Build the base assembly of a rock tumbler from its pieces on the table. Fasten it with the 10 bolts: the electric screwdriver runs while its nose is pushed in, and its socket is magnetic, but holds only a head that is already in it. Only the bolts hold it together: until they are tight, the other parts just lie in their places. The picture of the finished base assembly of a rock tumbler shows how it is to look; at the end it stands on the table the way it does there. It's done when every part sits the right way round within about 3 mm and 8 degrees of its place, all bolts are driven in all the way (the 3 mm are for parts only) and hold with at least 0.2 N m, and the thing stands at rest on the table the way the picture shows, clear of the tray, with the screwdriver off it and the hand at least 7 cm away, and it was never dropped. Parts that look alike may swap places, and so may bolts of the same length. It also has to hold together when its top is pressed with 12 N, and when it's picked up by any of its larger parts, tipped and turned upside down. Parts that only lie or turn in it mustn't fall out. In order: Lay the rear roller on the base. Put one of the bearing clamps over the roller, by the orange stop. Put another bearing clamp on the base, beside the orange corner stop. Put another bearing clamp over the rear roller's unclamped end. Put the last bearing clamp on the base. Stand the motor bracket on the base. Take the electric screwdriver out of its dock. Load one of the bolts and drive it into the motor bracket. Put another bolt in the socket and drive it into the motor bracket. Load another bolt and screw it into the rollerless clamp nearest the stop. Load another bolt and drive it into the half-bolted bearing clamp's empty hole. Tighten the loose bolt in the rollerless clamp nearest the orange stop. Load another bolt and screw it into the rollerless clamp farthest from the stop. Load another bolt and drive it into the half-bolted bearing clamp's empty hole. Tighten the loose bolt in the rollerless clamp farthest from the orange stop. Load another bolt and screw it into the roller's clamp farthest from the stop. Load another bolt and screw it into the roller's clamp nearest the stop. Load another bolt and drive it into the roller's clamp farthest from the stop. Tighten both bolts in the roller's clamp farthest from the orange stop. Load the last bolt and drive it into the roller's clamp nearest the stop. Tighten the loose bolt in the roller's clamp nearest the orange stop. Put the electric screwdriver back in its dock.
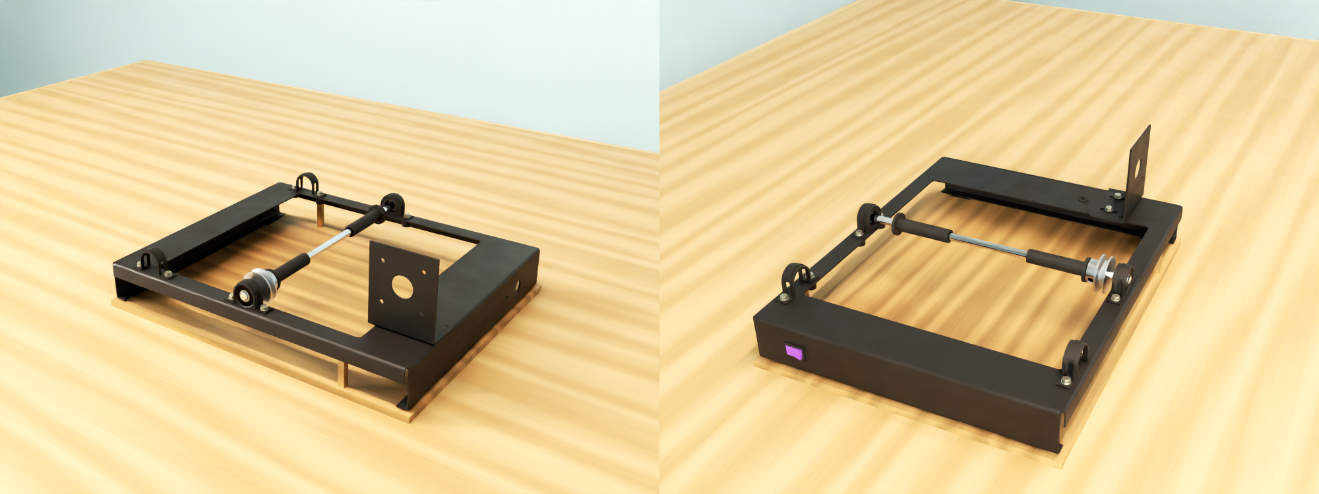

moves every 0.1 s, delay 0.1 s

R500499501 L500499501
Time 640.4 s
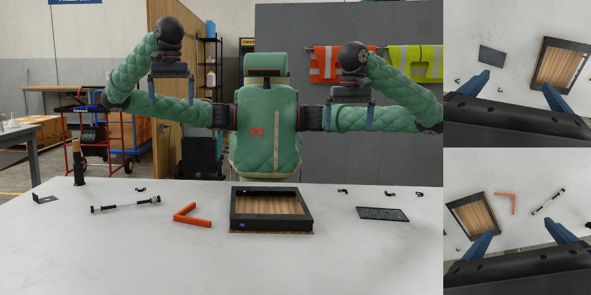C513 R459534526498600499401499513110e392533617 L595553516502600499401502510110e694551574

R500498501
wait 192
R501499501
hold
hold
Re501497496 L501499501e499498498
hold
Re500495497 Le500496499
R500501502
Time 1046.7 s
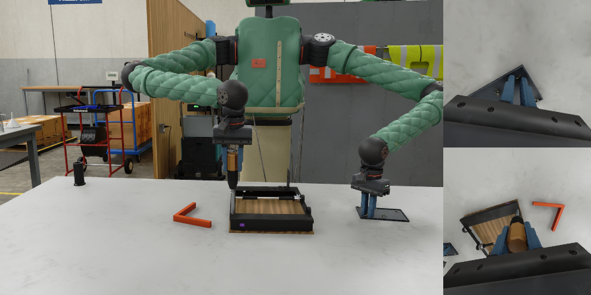C513 R505579499499600505401498513031e420512590 L616625520501600499443502582012e710531599

hold
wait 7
L500496502
L501492502
L505491504
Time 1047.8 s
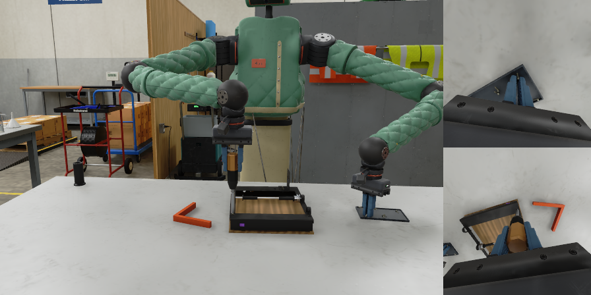C513 R505579499499600505401498513031e420512590 L617625520501600499443502582006e711530599

L509494506
L511498507
L508501505
L504503503
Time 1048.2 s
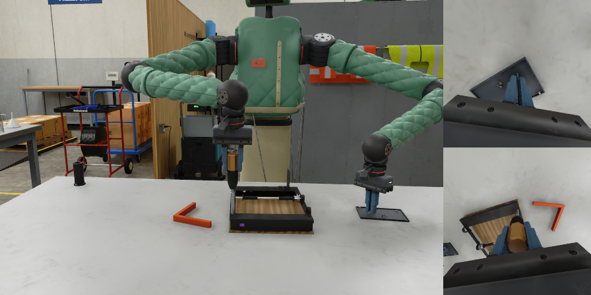C513 R505579499499600505401498513031e420512590 L621623522501600499443502582006e714529602

L500503502
L498502501
hold
hold
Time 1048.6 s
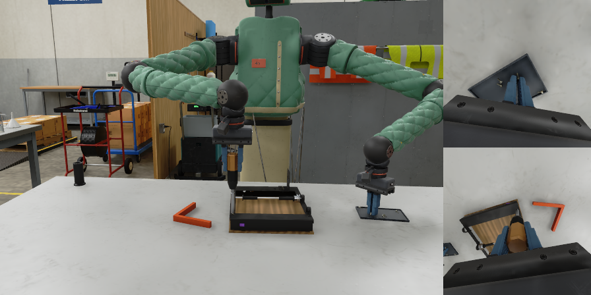C513 R505579499499600505401498513031e420512590 L621625522501600499443501582006e713530602

L500498502
hold
L499498501499500500515
L499498500500500500507
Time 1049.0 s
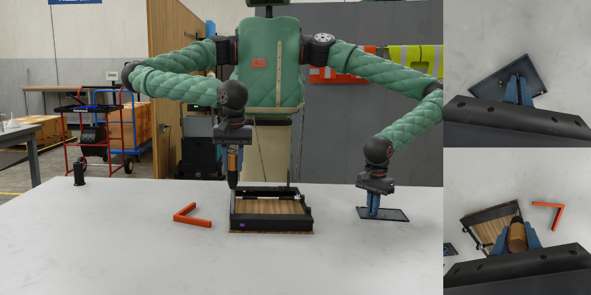C513 R505579499499600505401498513031e420512590 L621625522501600499443502582006e714530602

L499498501500500500500
hold
hold
hold
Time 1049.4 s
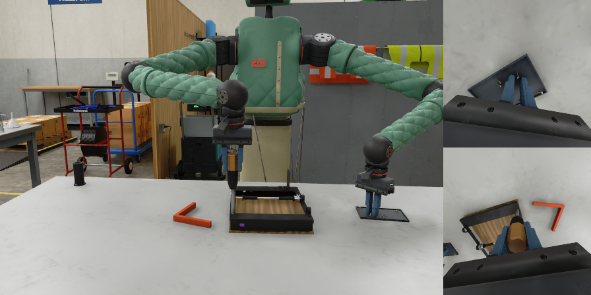C513 R505579499499600505401498513031e420512590 L621625522501600499443502582013e714530602

hold
hold
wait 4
L499498501500501500503
L497494499500503500500
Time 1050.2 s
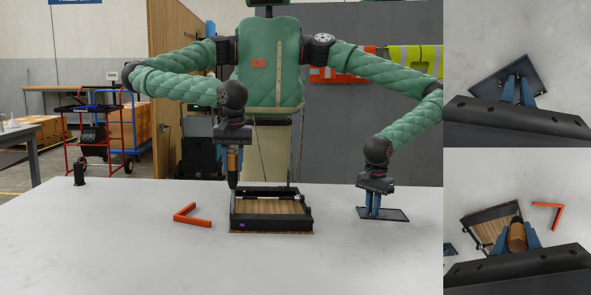C513 R505579499499600505401498513031e420512590 L621625522501600499444502583013e714530602

L495490498500506500496
L491490496500510500500
L489494495500511500500
L491496496500508500500
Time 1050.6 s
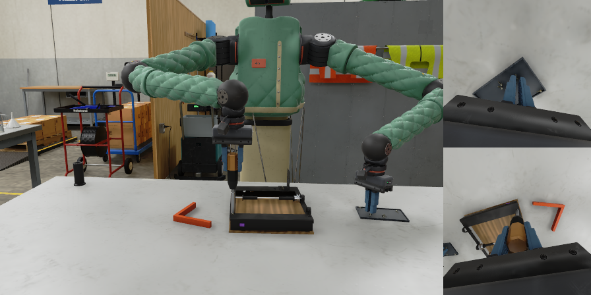C513 R505579499499600505401498513031e420512590 L617622520500600499454501589008e712529600

hold
hold
hold
hold
hold
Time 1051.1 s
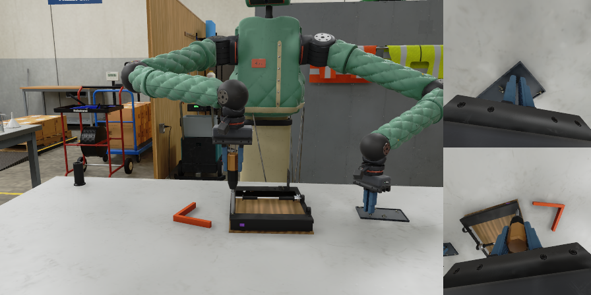C513 R505579499499600505401498513031e420512590 L617622520500600499457501590008e711529599

hold
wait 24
L500498500499494499500
L500499500499485499500
L500499499500476500500
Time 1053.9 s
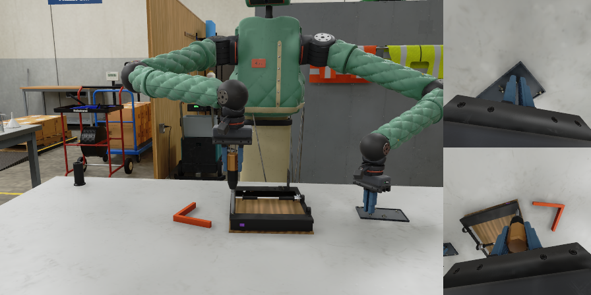C513 R505579499499600505401498513031e420512590 L617622520501600498451502587008e711530600

L500500499500471500506e493507496
L501500499500468500500
L501500498500467500503
L500500499500469500500
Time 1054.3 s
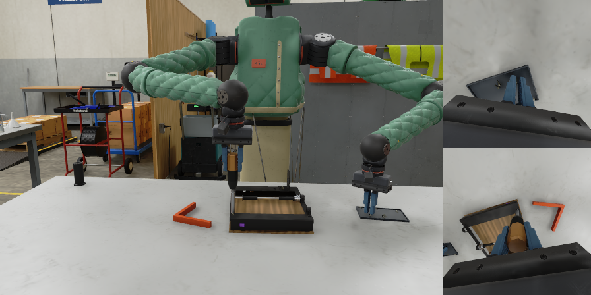C513 R505579499499600505401498513031e420512590 L618622518501600499419502559014e711532600

L500500499500472500500
L501500500500477500500
L501499500500484500500e494504496
L500498501499491500500
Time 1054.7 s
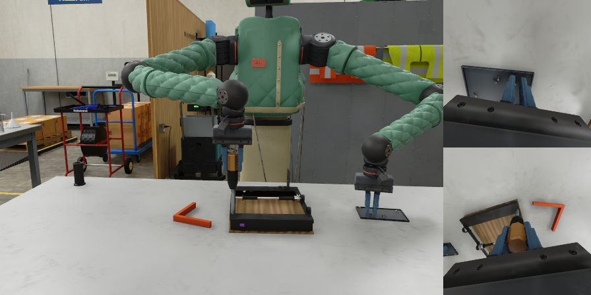C513 R505579499499600505401498513031e420512590 L619623517501600499403501525011e710534601

hold
L499498501500499500500
hold
L499498501
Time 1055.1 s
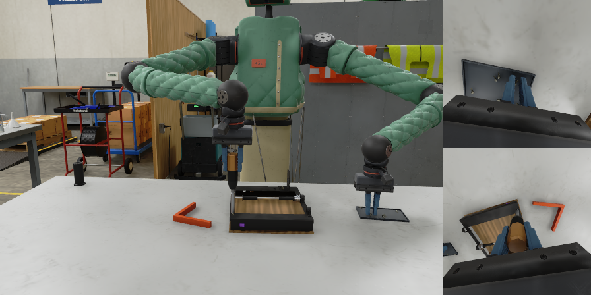C513 R505579499499600505401498513031e420512590 L619623517501600499402501520011e710534601

hold
L499500501
L499501501
L499502501
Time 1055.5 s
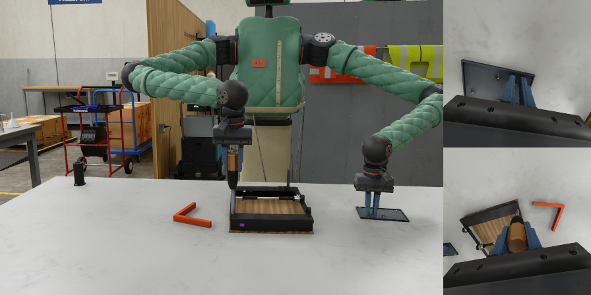C513 R505579499499600505401498513031e420512590 L619624517501600499402501520011e710534601

L500502501
L500502501
L500502501
hold
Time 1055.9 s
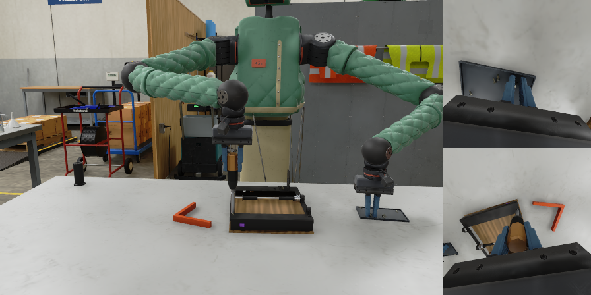C513 R505579499499600505401498513031e420512590 L619625517501600499402501520011e710535601

L499499501
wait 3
L499499501500500500490
hold
hold
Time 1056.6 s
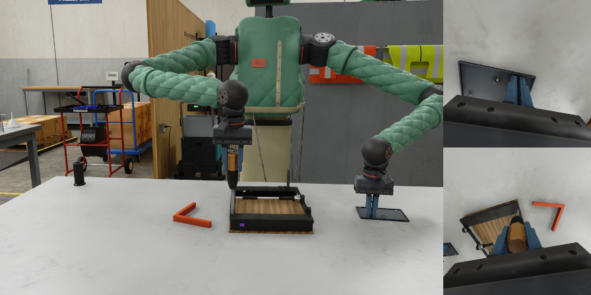C513 R505579499499600505401498513031e420512590 L619625517501600499402501520002e710535601

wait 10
R499493502 L500494501
R499484502 L499484502500499500500
R502475502500502500500 L496476502502494505500
R506470503500504500500 L490474503506486512500
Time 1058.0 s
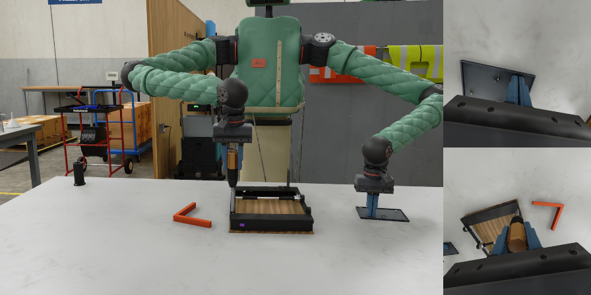C513 R505576499499600505401498513031e419510589 L619622517500600500402500518002e711533602

R512467505499507500500 L486476504510480517500
R518463508499510501500 L485478505513476520500
R527465511499512501500 L484477504516475521500e501506505
R536474514499513501500 L484476504518476521500
